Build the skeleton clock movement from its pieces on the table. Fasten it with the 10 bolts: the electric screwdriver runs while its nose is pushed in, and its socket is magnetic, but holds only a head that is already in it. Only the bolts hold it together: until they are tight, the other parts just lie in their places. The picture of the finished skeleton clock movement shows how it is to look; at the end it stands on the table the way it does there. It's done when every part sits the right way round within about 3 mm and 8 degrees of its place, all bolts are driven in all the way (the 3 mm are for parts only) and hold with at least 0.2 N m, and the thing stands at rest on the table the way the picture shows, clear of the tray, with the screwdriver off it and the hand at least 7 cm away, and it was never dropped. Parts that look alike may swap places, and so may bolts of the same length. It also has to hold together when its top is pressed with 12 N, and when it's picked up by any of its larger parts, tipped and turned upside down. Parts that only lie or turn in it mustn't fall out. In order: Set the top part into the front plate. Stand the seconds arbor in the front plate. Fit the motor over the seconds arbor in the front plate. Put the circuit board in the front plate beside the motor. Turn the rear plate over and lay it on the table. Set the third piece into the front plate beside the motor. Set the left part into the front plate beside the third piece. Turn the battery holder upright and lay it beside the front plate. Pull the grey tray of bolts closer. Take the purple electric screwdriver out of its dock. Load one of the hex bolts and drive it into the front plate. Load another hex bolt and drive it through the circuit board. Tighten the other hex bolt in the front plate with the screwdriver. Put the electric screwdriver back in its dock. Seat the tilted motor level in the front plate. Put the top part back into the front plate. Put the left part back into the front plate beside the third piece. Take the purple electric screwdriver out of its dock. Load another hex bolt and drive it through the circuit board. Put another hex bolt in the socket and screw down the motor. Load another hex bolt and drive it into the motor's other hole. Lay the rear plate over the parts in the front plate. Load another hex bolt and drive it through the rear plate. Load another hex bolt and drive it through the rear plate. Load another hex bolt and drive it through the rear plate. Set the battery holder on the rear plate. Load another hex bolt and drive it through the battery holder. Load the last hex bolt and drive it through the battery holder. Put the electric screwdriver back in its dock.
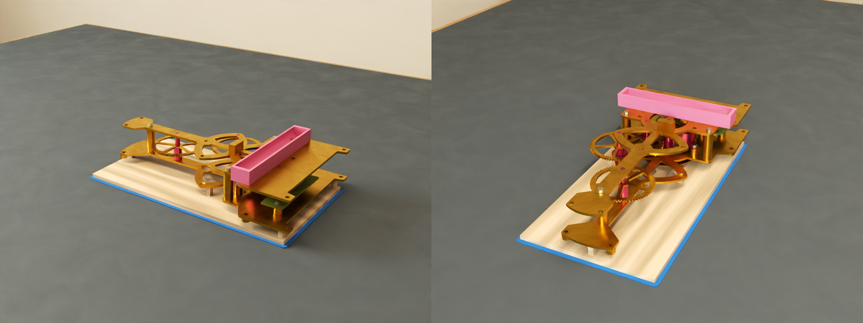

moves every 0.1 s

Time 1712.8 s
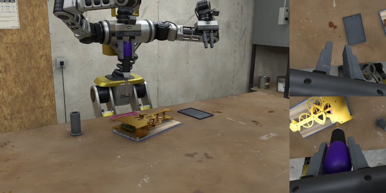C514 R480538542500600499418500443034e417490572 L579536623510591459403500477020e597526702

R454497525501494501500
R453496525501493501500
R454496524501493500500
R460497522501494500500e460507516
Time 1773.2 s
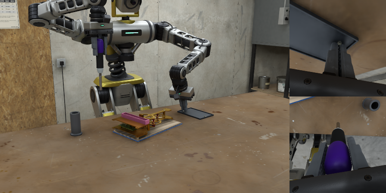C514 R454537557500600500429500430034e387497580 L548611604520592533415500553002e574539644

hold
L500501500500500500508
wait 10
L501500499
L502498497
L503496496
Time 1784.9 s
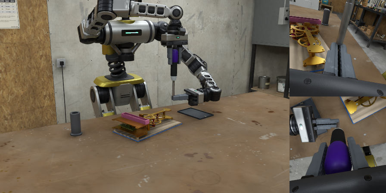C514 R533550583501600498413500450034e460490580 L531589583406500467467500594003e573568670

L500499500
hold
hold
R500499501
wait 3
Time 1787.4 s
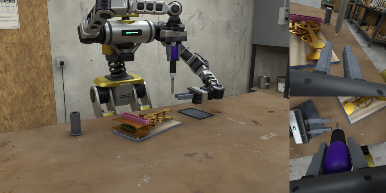C514 R531546580501600499413500451034e458489579 L538588586407503464464497593020e577567674

R484495472 L524476520518487489500
R481499466 L522471523522484487500e536454550
R480501462 L523469524524482486500
R479502460 L525466525525481486500
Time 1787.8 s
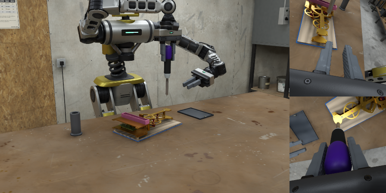C514 R523545565501600499413500451034e451489576 L549576595421534449441479578020e591548695

R479502461 L525466526525481486500
R478502461 L527466527523479486500
R478502460 L528467527521477487500
R478501460 L528466526518474487500
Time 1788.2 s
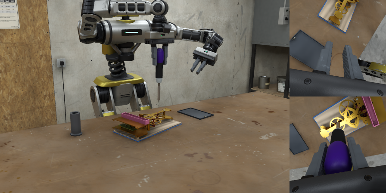C514 R514546548501600499413500451034e445493572 L560562607449566445416473546020e595528709

R479501460 L529466526515472487500
R479502462 L529466526514471487500
R480501466 L528467525514472487500
R483502471 L525470523512476489500
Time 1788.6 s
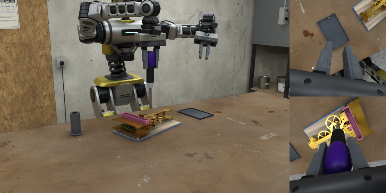C514 R505547532501600499413500451034e443496571 L573547618487584448401486502020e595520715

R486503476 L521474520510480491500
R491506484 L516481515508484493500
R495509492 L511487511506489495500
R498507497 L506493506504494497500
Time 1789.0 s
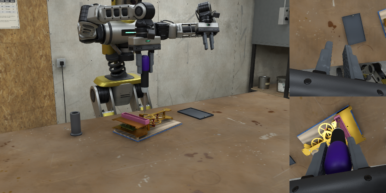C514 R500550524501600499413500451034e443499570 L580538625509590457403499476020e595518712

hold
hold
L499500500
hold
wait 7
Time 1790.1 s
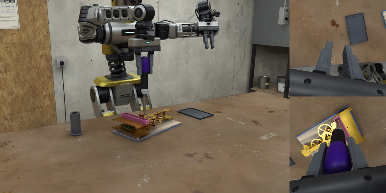C514 R500551524501600499413500451034e443500570 L580537626511591459403500475020e596518710

hold
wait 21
R500504501
R499511501
R499515501
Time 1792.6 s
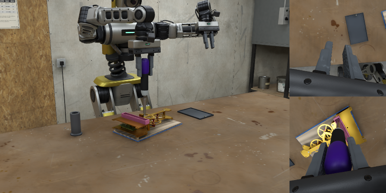C514 R500553524501600499413500451034e443500569 L580537626511591459403500475020e596518710

R499513501
R500508501
R500504500
R500503500
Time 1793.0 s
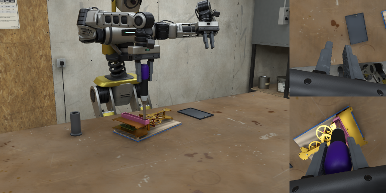C514 R500558524501600499413500451034e442502569 L580537626511591459403500475020e596518710

R500502500
R500502500
R500502500
R500501500
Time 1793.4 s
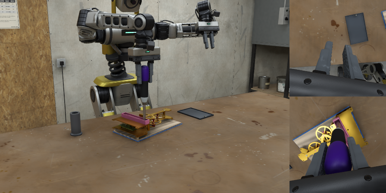C514 R500559524501600499413500451034e442503568 L580537626511591459403500475020e596518710

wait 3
R500499500
hold
hold
R500500501
R500501501
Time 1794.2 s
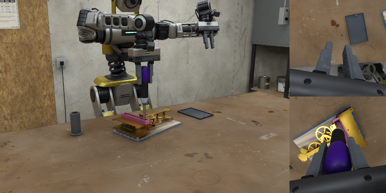C514 R500560524501600499413500451034e442503568 L580537626511591459403500475020e596518710

R499502501
hold
hold
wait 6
R500500500
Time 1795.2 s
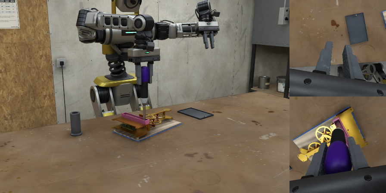C514 R500560524501600498413500451034e441503568 L580537626511590459403500475020e596518710

R500497500
hold
hold
R500499500
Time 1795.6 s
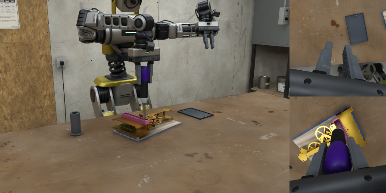C514 R500560524501600499413500451034e442503568 L580537626511591459403500475020e596518710

R500500500
R499501500
R499501500
hold
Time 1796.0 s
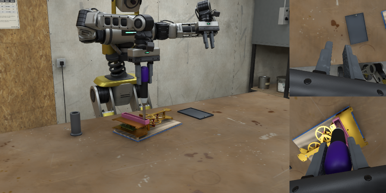C514 R500560524501600499413500451034e441503568 L580537626511590459403500475020e596517710

R500502500
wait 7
R500504500
R500505500
R500505500
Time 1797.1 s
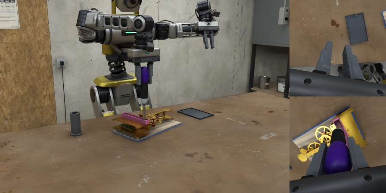C514 R500560524501600499413500451034e441504568 L580537626511590459403500475020e596518710

R500505500
R500506500
hold
hold
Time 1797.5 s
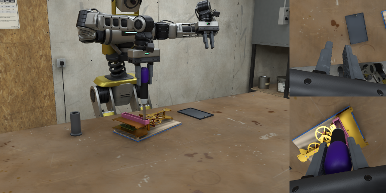C514 R500561524501600499413500451034e441504568 L580537626511590459403500475020e596517710

hold
hold
hold
R500505500
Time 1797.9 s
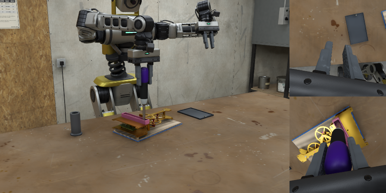C514 R500561524501600498413500451034e441504568 L580537626511590459403500475020e596518710

hold
hold
R500506500
hold
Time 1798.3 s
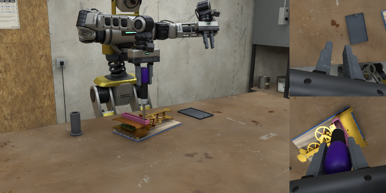C514 R500561524501600498413500451034e441504568 L580537626511590459403500475020e596518710

hold
hold
hold
R500505500
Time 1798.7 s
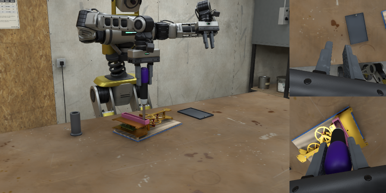C514 R500561524501600498413500451034e441504568 L580537626511590459403500475020e596518710

hold
hold
hold
hold
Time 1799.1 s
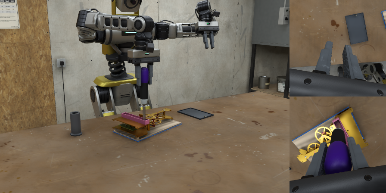C514 R500561524501600498413500451034e441504568 L580537626511590459403500475020e596518710

hold
hold
hold
R500505500
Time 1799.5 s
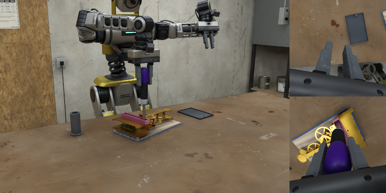C514 R500561524501600498413500451034e441504568 L580537626511590459403500475020e596518710

hold
hold
R500506501
hold
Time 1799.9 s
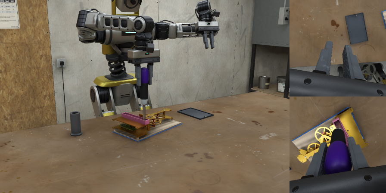C514 R500561524501600498413500451034e441504568 L580537626511590459403500475020e596518710

hold
hold
hold
hold
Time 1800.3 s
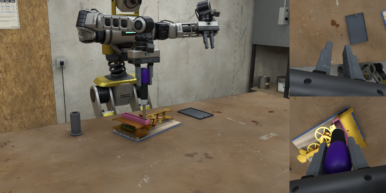C514 R500561524501600498413500451034e441504568 L580537626511590459403500475020e596518710

hold
hold
hold
R500506500
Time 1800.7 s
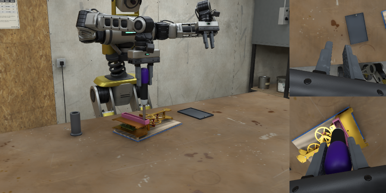C514 R500561524501600498413500451034e441504568 L580537626511590459403500475020e596518710

hold
hold
hold
hold
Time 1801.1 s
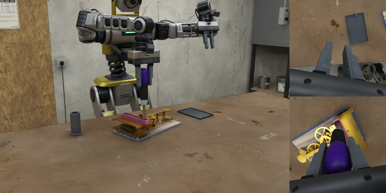C514 R500562524501600498413500451034e441504568 L580537626511590459403500475020e596518710

hold
R499506500
hold
hold
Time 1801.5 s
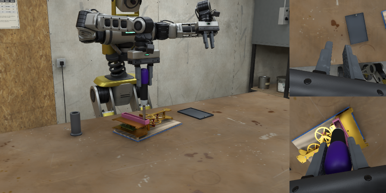C514 R500562524501600498413500451034e441504568 L580537626511590459403500475020e596518710

hold
hold
hold
hold
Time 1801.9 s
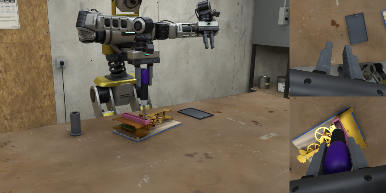C514 R500562524501600498413500451034e441504568 L580537626511590459403500475020e596518710

hold
hold
hold
hold
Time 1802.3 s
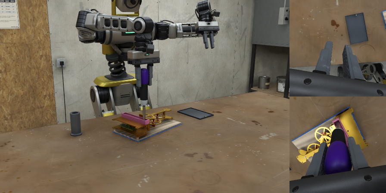C514 R500562524501600498413500451034e441504568 L580537626511590459403500475020e596518710

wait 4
R500503501
R500500501
R499498501
R499497501
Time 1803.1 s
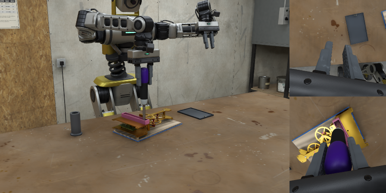C514 R500561524501600498413500451034e441504568 L580537626511591459403500475020e596518710

R500496500
R500493500
R500491500
R500491501
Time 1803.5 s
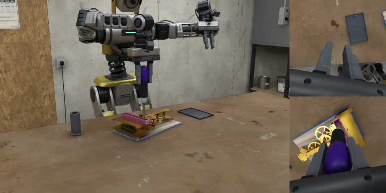C514 R500559524501600499413500451034e441503568 L580537626511590459403500475020e596518710

R500496500
hold
R500499500
hold
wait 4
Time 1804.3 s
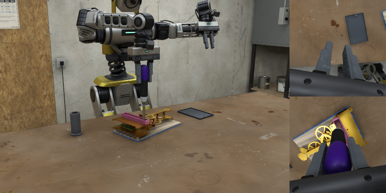C514 R500559524501600499413500451034e442503568 L580537626511591459403500475020e596518710

R500491500
R499481500
R500474500
R500475500
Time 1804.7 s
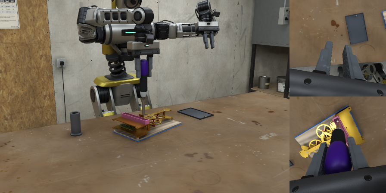C514 R500552524501600499413500451034e442500569 L580537626511591459403500475020e596518710

R500480501
R500485501
R500490501
hold
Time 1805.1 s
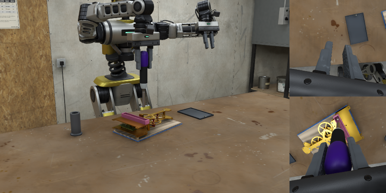C514 R500546524501600499413500451034e443497570 L580537626511591459403500475020e596518710

hold
R500499500
hold
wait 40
L499507496501499501500
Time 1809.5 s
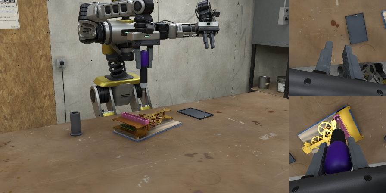C514 R500546524501600499413500451034e443497570 L580537626511591459403500475020e596518710

L496518488503497502500
L494528480505494503500
L493535475507493503500
L493539473507493503500
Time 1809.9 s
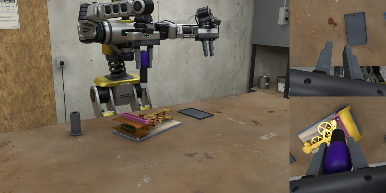C514 R500546524501600499413500451034e443497570 L579546619510593465405498469020e597521700

L492540474507492503500
L492540474507492503500e498511465
L492540472507492504500
L492540472507492504500
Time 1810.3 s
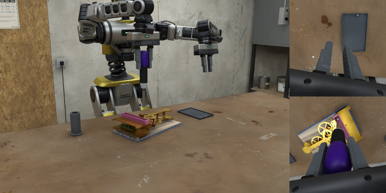C514 R500546524501600499413500451034e443498570 L575566606508597478410497456020e596526684

L493541474507493503500
L493540474506493503500
L493538472506492503500
L493537471507492503500
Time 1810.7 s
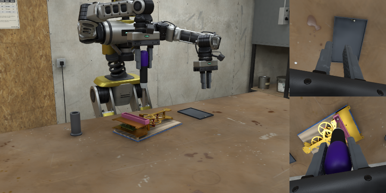C514 R500545524501600499413500451034e443498570 L572584594505599489416498446020e591534668

L492537472507493504500
L493535477505494503500
L495530482504495502500
L497524489502497501500
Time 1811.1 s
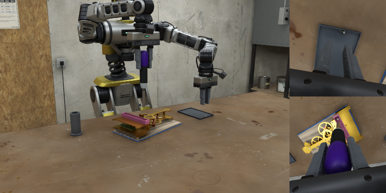C514 R500546524501600499413500451034e443498570 L569597585501600498421500439020e583540655

L499518494
L501512499500499500500
hold
L500500500
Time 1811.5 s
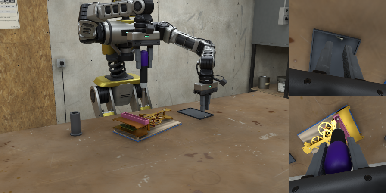C514 R500546524501600499413500451034e443498570 L569604582500600500423500437020e581542653

hold
hold
hold
hold
L500500500
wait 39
L500502500
L499509500
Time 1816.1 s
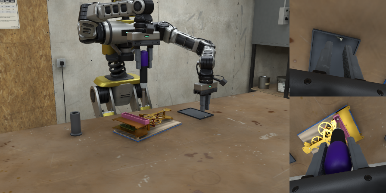C514 R500546524501600499413500451034e443498570 L569604582500600500423500437020e581542653

L498515501
L499515501
L499512500
L500508499
